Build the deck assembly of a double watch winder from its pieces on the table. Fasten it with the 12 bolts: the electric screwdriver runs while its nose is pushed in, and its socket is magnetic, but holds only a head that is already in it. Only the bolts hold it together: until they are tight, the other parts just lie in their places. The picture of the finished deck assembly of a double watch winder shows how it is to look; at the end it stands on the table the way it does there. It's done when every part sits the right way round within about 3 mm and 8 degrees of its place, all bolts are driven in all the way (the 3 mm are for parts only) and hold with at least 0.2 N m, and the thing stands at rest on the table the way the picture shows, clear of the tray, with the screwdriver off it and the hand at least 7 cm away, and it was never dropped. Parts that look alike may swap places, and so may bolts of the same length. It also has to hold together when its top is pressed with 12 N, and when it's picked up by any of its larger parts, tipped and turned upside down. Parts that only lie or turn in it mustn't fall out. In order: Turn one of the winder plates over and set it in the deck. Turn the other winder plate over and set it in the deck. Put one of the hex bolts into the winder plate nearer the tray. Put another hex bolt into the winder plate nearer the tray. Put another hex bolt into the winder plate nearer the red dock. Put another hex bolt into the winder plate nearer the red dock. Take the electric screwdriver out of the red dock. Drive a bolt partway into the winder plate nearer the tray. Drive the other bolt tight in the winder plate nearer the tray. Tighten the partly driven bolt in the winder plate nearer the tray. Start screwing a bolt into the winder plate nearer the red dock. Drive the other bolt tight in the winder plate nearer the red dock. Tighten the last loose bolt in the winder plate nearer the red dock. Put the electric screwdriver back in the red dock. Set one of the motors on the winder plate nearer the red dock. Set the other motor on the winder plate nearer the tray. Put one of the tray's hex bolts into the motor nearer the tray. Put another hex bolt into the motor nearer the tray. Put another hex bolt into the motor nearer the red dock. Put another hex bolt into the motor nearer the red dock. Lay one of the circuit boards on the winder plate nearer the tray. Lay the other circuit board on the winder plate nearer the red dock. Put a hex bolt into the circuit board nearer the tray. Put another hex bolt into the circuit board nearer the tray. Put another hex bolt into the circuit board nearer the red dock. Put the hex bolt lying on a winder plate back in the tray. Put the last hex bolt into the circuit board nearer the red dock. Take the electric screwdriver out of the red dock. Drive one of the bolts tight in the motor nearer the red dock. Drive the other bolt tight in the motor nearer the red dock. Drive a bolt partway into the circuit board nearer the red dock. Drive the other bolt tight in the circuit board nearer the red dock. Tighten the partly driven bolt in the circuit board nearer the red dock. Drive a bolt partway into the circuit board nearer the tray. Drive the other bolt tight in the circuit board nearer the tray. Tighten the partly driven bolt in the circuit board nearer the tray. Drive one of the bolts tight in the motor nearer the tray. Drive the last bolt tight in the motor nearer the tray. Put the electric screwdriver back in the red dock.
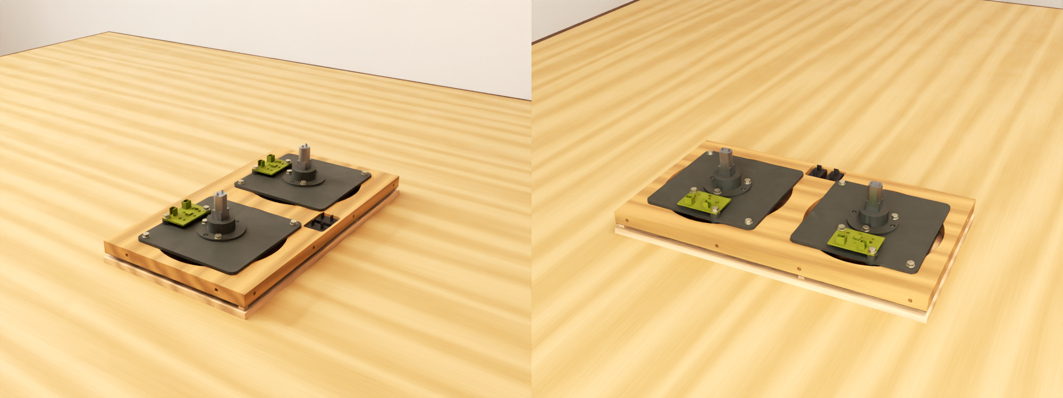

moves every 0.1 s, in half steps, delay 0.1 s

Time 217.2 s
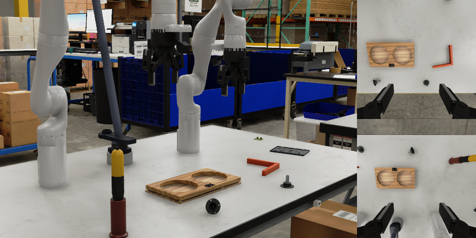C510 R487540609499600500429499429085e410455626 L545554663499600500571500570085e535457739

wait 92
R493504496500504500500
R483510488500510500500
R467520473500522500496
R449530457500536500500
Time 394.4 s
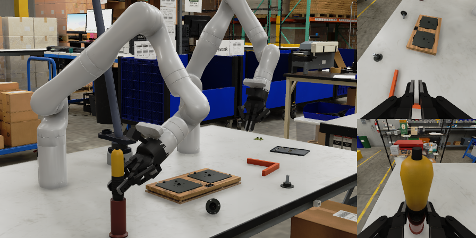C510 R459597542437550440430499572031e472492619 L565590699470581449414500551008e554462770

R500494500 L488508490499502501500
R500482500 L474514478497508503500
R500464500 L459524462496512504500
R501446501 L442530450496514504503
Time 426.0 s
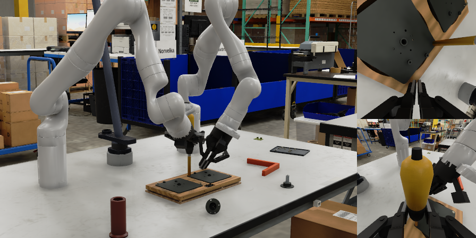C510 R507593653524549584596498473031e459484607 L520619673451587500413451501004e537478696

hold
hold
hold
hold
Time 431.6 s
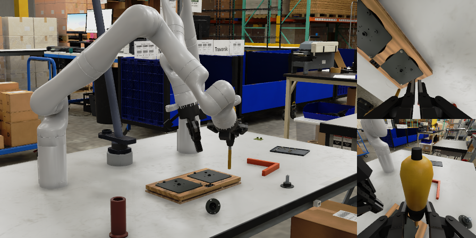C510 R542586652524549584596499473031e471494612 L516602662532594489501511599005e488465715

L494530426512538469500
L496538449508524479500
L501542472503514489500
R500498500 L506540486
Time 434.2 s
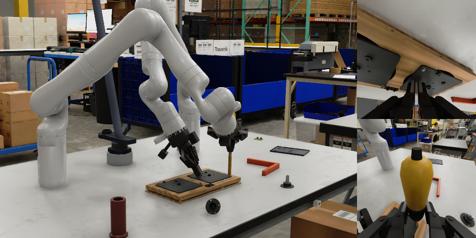C510 R542591652524549583596499473031e473497611 L516618647548587486528500596005e474481698

R499506499
R497510497 L501516504
R499512499
R499512499
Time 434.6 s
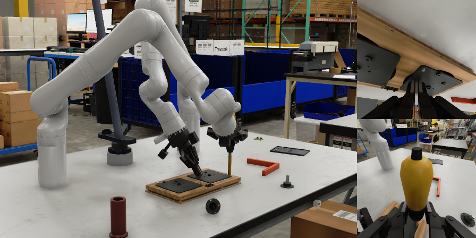C510 R542592652524549584596499473031e473497610 L516618647548587486528500596005e474482698

R499512501
R497510500
R497512500
R496514498
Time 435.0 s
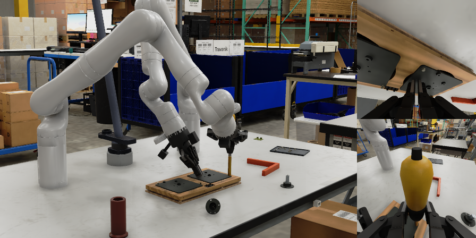C510 R542592652524549584596498473031e473498610 L516618647548587486528500596005e474482698

hold
R497514497
R499514499500500503500
hold
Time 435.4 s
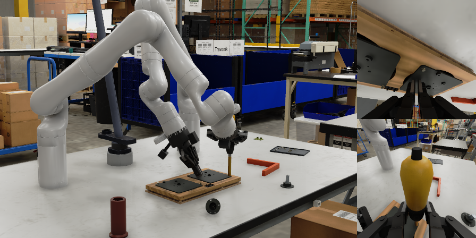C510 R542593652524549584596499473031e473498610 L516618647548587486528500596005e474482698

hold
R497512500
hold
R497514500
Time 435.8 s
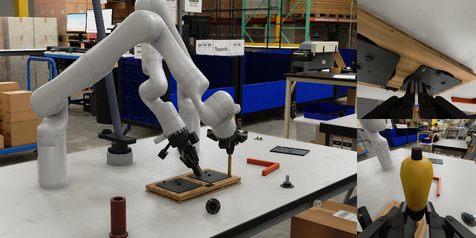C510 R542593652524549584596498473031e473498610 L516618647548587486528500596005e474482698

hold
R497514500
R497514500
hold
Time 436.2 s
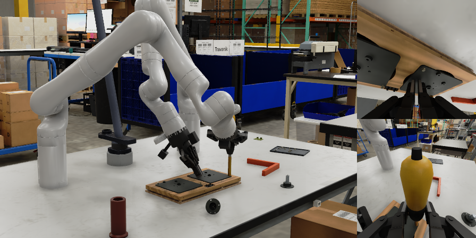C510 R542593652524549584596499473031e473498610 L516618647548587486528500596005e474482698

hold
hold
R497516500
hold
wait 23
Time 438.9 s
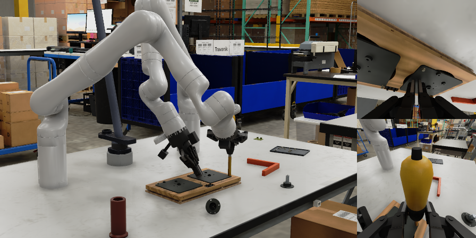C510 R542593652524549584596499473031e473498610 L516618647548587486528500596005e474482698

hold
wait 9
R497514500
R497510500
R497502500
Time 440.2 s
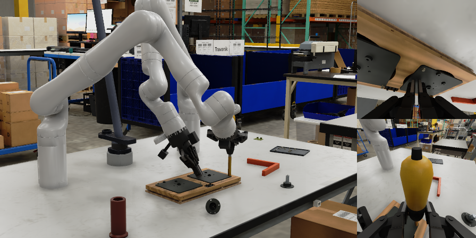C510 R542593652524549584596499473031e473498610 L516618647548587486528500596005e474482698

R497490500
R496476498
R490456493
R482434484
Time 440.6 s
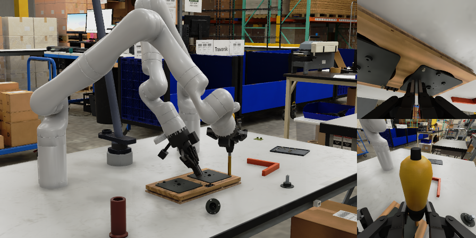C510 R541588652524549584596499473031e471495610 L516618647548587486528500596005e474482698

R470434471
R458446457e463464493
R448460447
R441478443
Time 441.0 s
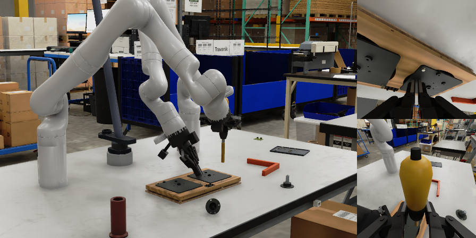C510 R532576643524550583596499472031e463486609 L516618647548587486528500596005e474482698

R439500437
R443520439
R450536446
R459542459
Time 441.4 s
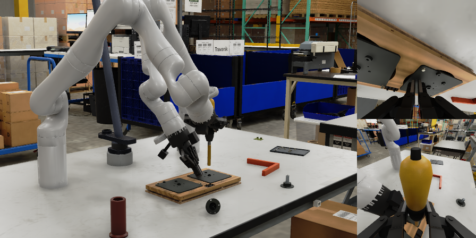C510 R520580631524549583596499473031e458486602 L516618647548587486528500596005e474482698

R473536474
R486524488
R495516494
R497510500
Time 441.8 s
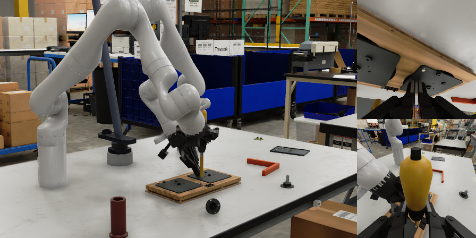C510 R516586627524549584596499473031e459490598 L516618647548587486528500596005e474482698

hold
hold
hold
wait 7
R501502501499500501500
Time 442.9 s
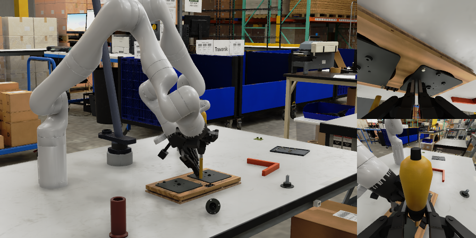C510 R516586627524549584596499473031e459490598 L516618647548587486528500596005e474482698

R504508507496500504500
R507510510494500505500
R508510509493500507500
R507510504491500505500
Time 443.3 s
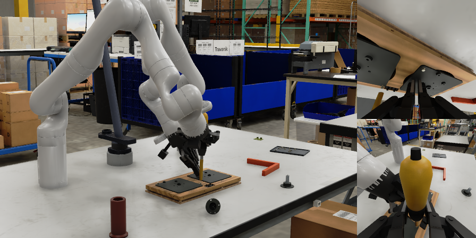C510 R517589628522553582596502473031e460489601 L516618647548587486528500596005e474482698

R504508504
R500508500499500501500
R499506499
R497506500
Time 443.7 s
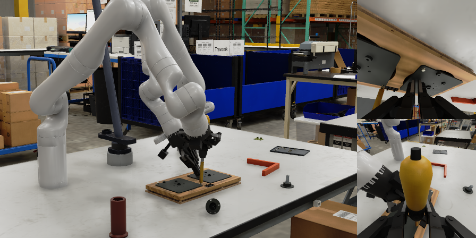C510 R518590629521556580596503473031e461489602 L516618647548587486528500596005e474482698

R497504500
R497506500
R499506499
R499508499
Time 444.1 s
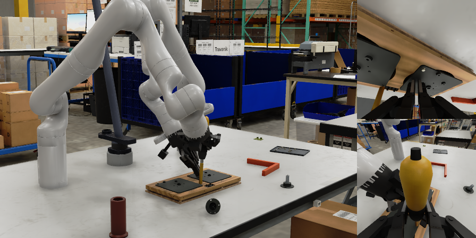C510 R517591629521556580596502473031e461490601 L516618647548587486528500596005e474482698

R500510500
R499508501
hold
hold
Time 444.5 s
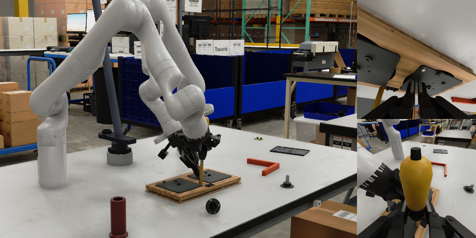C510 R517591629521556580596502473031e461490601 L516618647548587486528500596005e474482698

R499506499
R497506497503500500500
R495506494506500497500
R492506491507500493500
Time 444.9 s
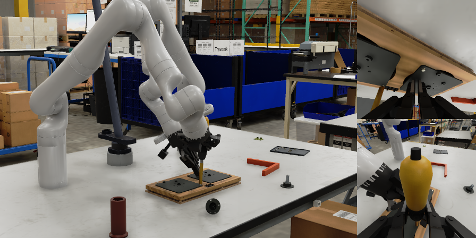C510 R517591628522553582596501473031e461490600 L516618647548587486528500596005e474482698

R490506490509500492500
R493506490509500495500
hold
R500506500500500500500
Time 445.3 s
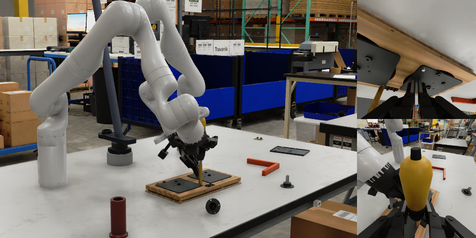C510 R516591627524548584596499473031e461493595 L516618647548587486528500596005e474482698

hold
hold
hold
hold
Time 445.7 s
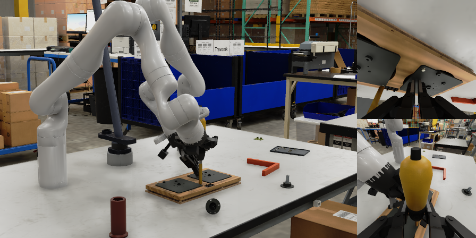C510 R516591627524549584596499473031e460493596 L516618647548587486528500596005e474482698

hold
R499506499
R499510499
R499512499
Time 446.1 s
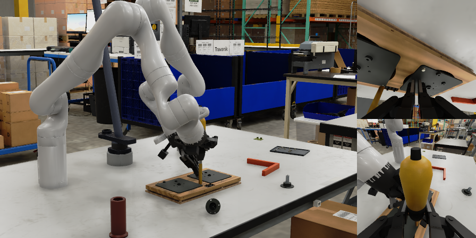C510 R515591627524549584596499473031e460493596 L516618647548587486528500596005e474482698

hold
R500510500e508504506
R499512501
hold
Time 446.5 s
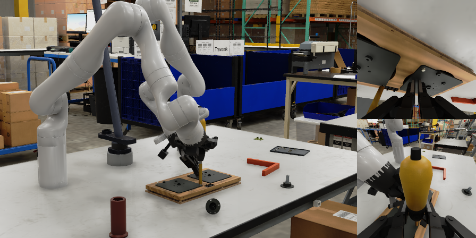C510 R515592627524549584596499473031e461493596 L516618647548587486528500596005e474482698

hold
R497510500
hold
hold
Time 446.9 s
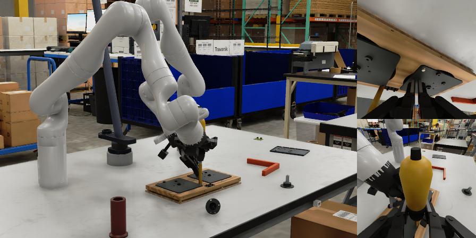C510 R515592627524549584596498473031e461493596 L516618647548587486528500596005e474482698

hold
R500508500
R500504500
R501502501
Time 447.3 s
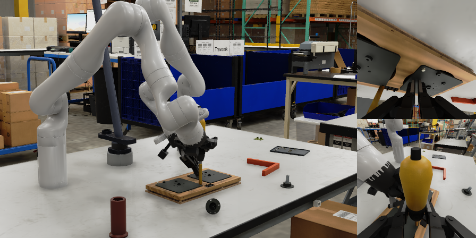C510 R515592627524549584596499473031e461493596 L516618647548587486528500596005e474482698

R501500501
R501500501
hold
R500502500
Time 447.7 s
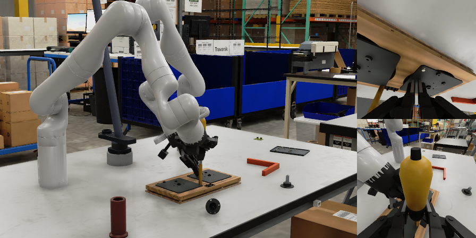C510 R516591627524549584596499473031e461493597 L516618647548587486528500596005e474482698

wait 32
R500500500
R500496500
R500488500
R499476501
R494460500
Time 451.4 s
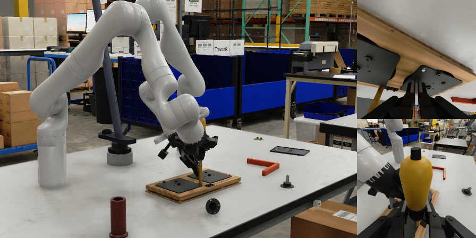C510 R515590627524549584596499473031e460491597 L516618647548587486528500596005e474482698

R480450499
R462444500
R441444501
R422458501
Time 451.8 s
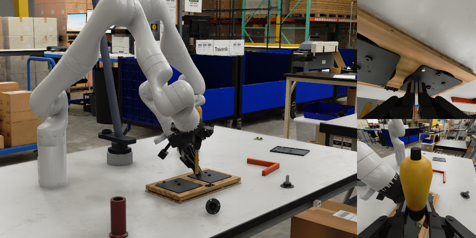C510 R510580627524549584596499473031e452482600 L516618647548587486528500596005e474482698

R408480501
R407504502
R415530503
R429544503
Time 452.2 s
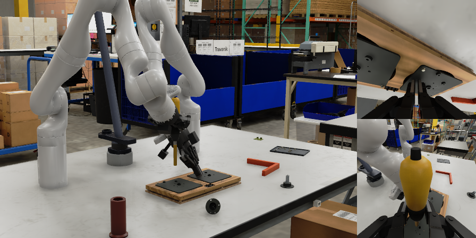C510 R491577628525549584596498472031e443476600 L516618647548587486528500596005e474482698

R452542501
R473534498
R487522498
R496512498
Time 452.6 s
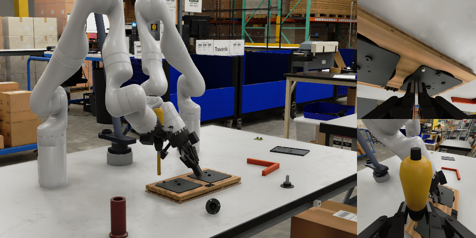C510 R481586628524549584596499473031e444479596 L516618647548587486528500596005e474482698

hold
hold
hold
hold
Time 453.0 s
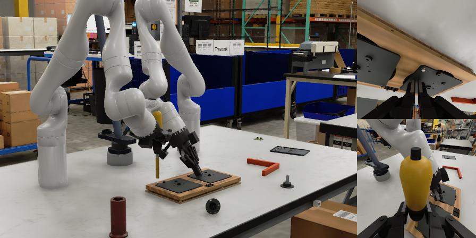C510 R481587628524549584596499473031e444479595 L516618647548587486528500596005e474482698

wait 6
R501502501499500501500
R503506506496500501500
R503510509493500501500
R503510509491500503500
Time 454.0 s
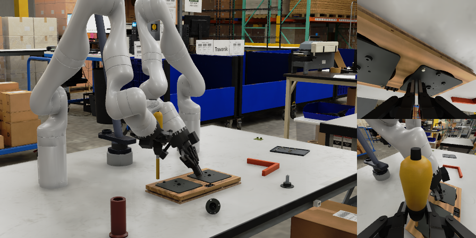C510 R482588629524551582596499473031e444478597 L516618647548587486528500596005e474482698

R503508506494500503500
R501506504496500501500
R500508500
R500506500
